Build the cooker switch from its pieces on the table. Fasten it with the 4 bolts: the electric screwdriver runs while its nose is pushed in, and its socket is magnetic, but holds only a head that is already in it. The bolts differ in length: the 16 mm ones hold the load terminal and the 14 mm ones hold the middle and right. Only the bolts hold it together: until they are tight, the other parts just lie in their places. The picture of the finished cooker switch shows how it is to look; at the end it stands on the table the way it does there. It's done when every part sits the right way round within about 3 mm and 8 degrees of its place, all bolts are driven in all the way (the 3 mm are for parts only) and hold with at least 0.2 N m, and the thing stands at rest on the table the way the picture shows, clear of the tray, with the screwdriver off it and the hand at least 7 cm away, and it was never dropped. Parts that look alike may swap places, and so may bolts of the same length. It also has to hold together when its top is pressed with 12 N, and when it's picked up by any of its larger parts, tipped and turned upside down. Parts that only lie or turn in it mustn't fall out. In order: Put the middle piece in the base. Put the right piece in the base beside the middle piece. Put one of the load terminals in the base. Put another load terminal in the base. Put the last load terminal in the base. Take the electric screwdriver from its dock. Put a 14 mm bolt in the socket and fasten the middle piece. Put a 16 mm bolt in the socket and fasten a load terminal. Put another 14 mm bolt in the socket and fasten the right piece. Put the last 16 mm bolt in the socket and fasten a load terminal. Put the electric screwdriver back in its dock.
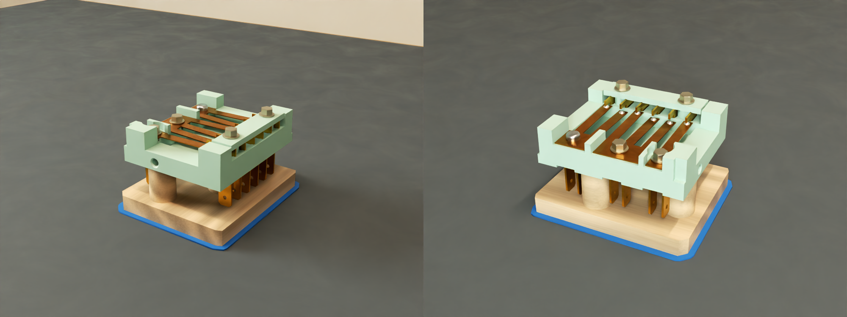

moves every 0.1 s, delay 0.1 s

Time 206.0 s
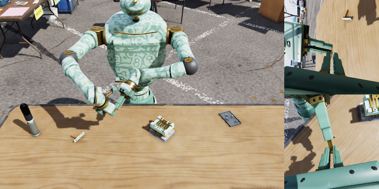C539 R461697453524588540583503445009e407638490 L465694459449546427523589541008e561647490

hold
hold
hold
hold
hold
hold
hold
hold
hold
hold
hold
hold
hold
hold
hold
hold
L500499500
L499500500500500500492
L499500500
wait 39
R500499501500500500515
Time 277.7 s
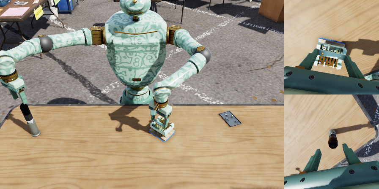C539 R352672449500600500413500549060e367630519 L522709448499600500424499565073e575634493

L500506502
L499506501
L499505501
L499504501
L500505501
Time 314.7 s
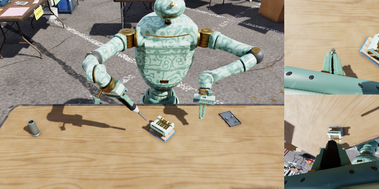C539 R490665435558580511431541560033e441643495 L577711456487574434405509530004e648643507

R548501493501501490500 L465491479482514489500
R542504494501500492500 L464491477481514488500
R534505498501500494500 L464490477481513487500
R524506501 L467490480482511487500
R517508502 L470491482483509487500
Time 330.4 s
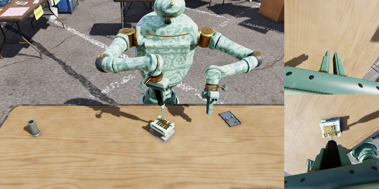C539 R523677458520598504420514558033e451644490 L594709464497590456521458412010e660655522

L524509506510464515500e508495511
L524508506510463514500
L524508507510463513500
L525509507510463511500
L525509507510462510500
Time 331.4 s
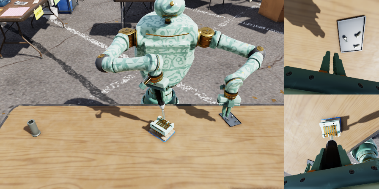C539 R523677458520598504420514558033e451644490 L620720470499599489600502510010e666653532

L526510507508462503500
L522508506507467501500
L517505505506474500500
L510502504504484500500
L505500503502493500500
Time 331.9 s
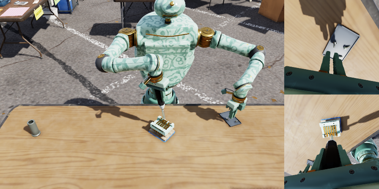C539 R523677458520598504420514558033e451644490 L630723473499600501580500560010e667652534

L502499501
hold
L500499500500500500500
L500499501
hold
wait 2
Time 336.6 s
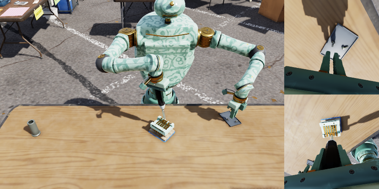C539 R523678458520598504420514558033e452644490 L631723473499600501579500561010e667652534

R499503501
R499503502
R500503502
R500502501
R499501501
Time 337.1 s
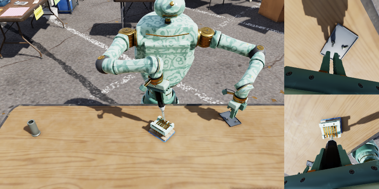C539 R523680458520598503420515558033e451646491 L631723473499600501579500561010e667652534

R499501501
R500498501
hold
hold
hold
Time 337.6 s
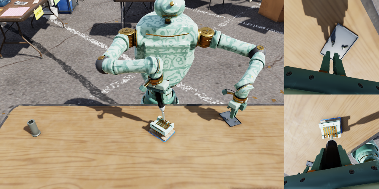C539 R523680458520598503420514558033e451646491 L631723473499600501579500561010e667652534

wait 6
R500499500
hold
R499500501
R499499501500500501500
R501499501500500503500
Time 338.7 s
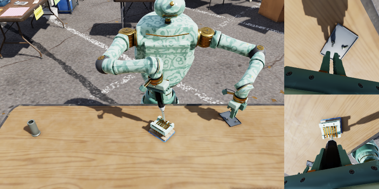C539 R523680458520598503420515558033e451646491 L631723473499600501579500561010e667652534

R505498501499500505500
R510498502498500508500
R513499502498500510500
R515499501498500510500
R514500501498500509500
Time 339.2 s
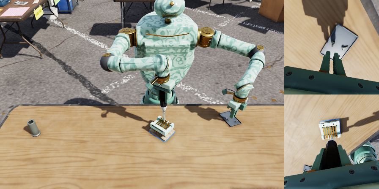C539 R528680459505600501418504558033e461640488 L631723473499600501579500561010e667652534

R510500502498500506500
R506501502499500503500
hold
hold
hold
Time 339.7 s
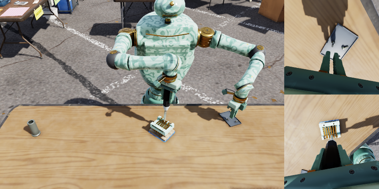C539 R531680459498600500418499558033e466637487 L631723473499600501579500561010e667652534

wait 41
R500499501
R499498501500500498500
R497496500500500496500
R494496500501500494500
R490497500501500492500
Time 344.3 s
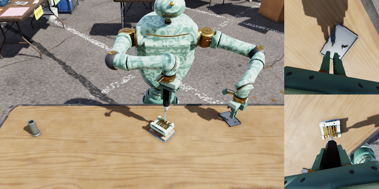C539 R530679459503600500418502558033e463638488 L631723473499600501579500561010e667652534

R487498499501500491500
R487499498502500490500
R489499498502500491500
R492499499501500494500
R494499500500500497500
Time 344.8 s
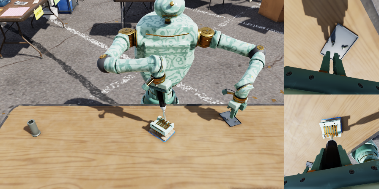C539 R524679458519598503420514558033e452645490 L631723473499600501579500561010e667652534

hold
hold
hold
hold
R500498501500500499500
hold
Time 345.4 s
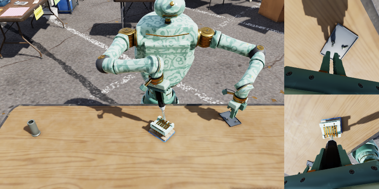C539 R524679458520598503420515558033e451645490 L631723473499600501579500561010e667652534

hold
R500500501
R501501501
R501501501
R501501501
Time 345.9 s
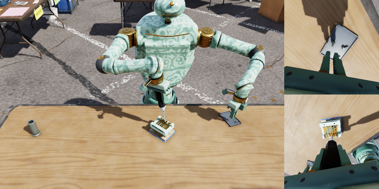C539 R524680458520598503420515558033e451646490 L631723473499600501579500561010e667652534

R500502501
R500498501
hold
hold
hold
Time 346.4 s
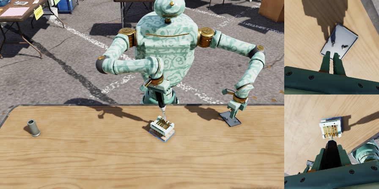C539 R524680458520598503420515558033e451646490 L631723473499600501579500561010e667652534

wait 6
R499499501
R498499502
R497499501
R498498501500500501500
R501497501500500503500
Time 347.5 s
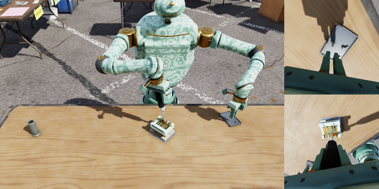C539 R523680459520598503420515558033e451646491 L631723473499600501579500561010e667652534

R506497502499500505500
R511497502499500508500
R515497502499500510500
R516497502498500510500
R514497503498500509500
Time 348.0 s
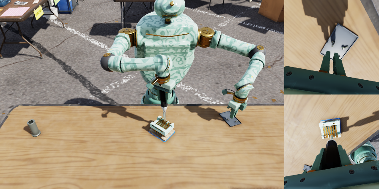C539 R529680459506600501418504558033e461640488 L631723473499600501579500561010e667652534

R509497503499500506500
hold
R501499501
R500499501500500500500
hold
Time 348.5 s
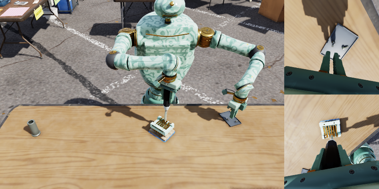C539 R532680460500600500418500558033e466637487 L631723473499600501579500561010e667652534

hold
hold
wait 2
R500497501
R499495501
R497494500500500499500
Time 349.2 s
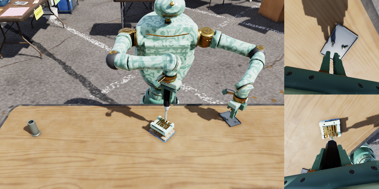C539 R532679460500600500418500558033e466637487 L631723473499600501579500561010e667652534

R495494500500500497500
R492495500501500494500
R489497500501500492500
R488499499501500491500
R488499499502500490500
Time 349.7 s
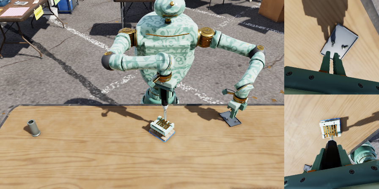C539 R527678459511599502419508558033e457640489 L631723473499600501579500561010e667652534

R489499498501500492500
R492499499501500495500
R496499500
R499498501500500499500
R500498501
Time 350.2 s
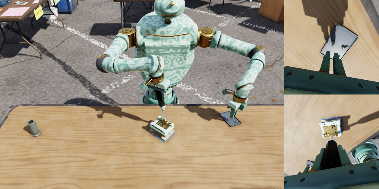C539 R524678458520598503420514558033e452644490 L631723473499600501579500561010e667652534

hold
hold
hold
hold
hold
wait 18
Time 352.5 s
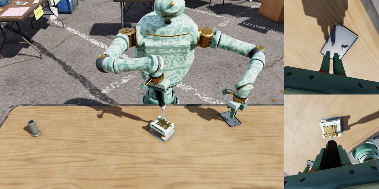C539 R524678458520598503420514558033e452644490 L631723473499600501579500561010e667652534

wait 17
R500499501
R500501501
R501502501
R500502501
R500501502
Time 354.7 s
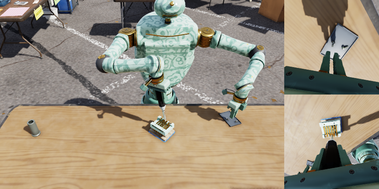C539 R524679458520598503420514558033e452645490 L631723473499600501579500561010e667652534

R500501501
R500500501
R500501501
R500501501
R500498501
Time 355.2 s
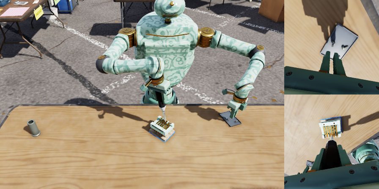C539 R524680459520598503420515558033e452645490 L631723473499600501579500561010e667652534

hold
hold
hold
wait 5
R499499500
hold
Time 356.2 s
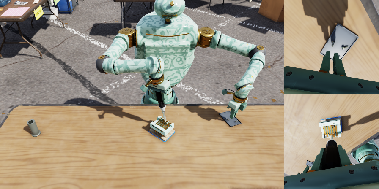C539 R524680459520598503420514558033e452645490 L631723473499600501579500561010e667652534

R498499500
R498499500
R499498501500499502500
R503497502500499503500
R507497502499500506500
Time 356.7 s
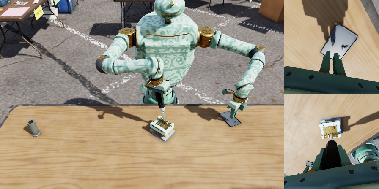C539 R524680458518598503419513557033e452644490 L631723473499600501579500561010e667652534

R511497502499501509500
R514497502498500510500
R514497503498500511500
R512498502498500509500
R508499502499500505500
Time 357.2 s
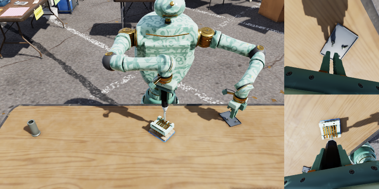C539 R530680459502600501418501557033e465637487 L631723473499600501579500561010e667652534

R503499502499500502500
hold
hold
hold
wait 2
R500499501
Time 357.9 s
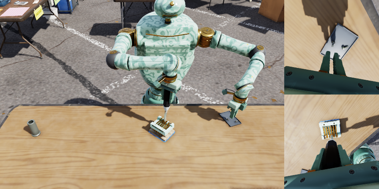C539 R532680460499600500418499557033e466637487 L631723473499600501579500561010e667652534

R500502501
R500504500
R500505500
R500505501
R499505501
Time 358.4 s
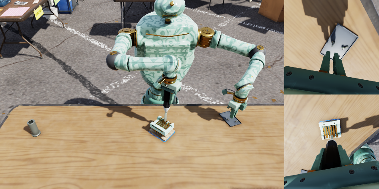C539 R532682460499600500418499557033e466638487 L631723473499600501579500561010e667652534

R499504500
hold
R500504500
hold
hold
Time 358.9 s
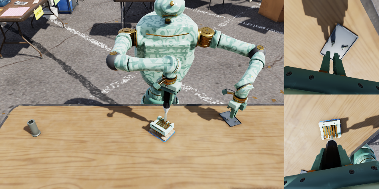C539 R532683460499600500418499557033e466639487 L631723473499600501579500561010e667652534

R499504500
hold
hold
R500504500
hold
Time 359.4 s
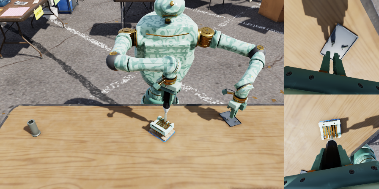C539 R532683460499600500418499557033e466639487 L631723473499600501579500561010e667652534

hold
R499504500
hold
R499504501
hold
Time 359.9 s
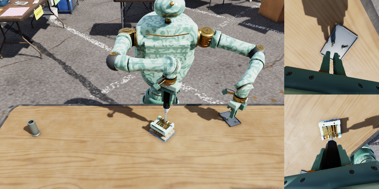C539 R532683460499600500418499557033e466639487 L631723473499600501579500561010e667652534

R500504500
hold
R500504500
R499505500
hold
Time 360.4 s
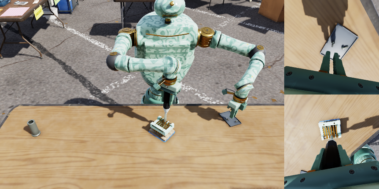C539 R532684460499600500418499557033e466639487 L631723473499600501579500561010e667652534

hold
hold
hold
hold
hold
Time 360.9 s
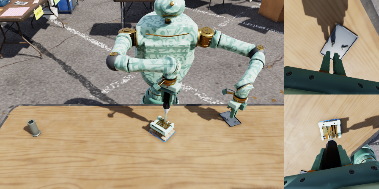C539 R532684460499600500418499557033e466639487 L631723473499600501579500561010e667652534

R499505500
hold
hold
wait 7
Re499473502
hold
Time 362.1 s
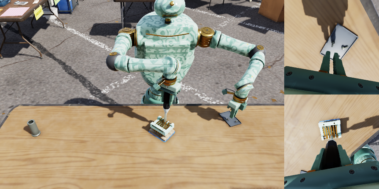C539 R532684460499600500418499557033e465635487 L631723473499600501579500561010e667652534

R499505500
hold
hold
hold
hold
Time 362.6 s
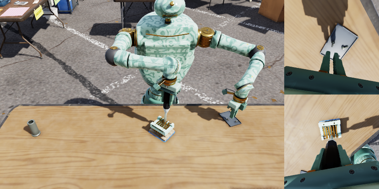C539 R532684460499600500418499557033e465632488 L631723473499600501579500561010e667652534

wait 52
R499504500 L499501500
R499502500 L498504502
R499500499 L497508504500499500500
R499497500 L495513505
R499493500 L495516505500499500500
R499488501 L496514504500499500500
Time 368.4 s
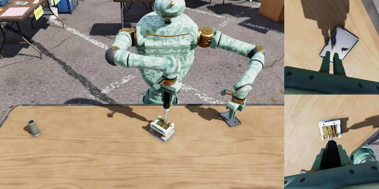C539 R532683460499600500418499557033e465631488 L629728475499600501578500562010e667654534

R499480501 L498510503
R500476502 L499507502
R501478501 L500505502
R501486500 L500504502
R500494501 L500503501
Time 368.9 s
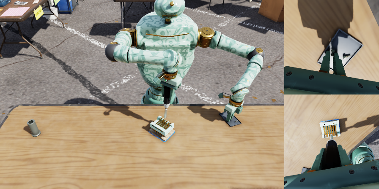C539 R532674460499600500418499557033e466625489 L628732476499600501578500563010e667656534

R500497501 L500503501
L500502501
hold
L500502501
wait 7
L500502501500500500490
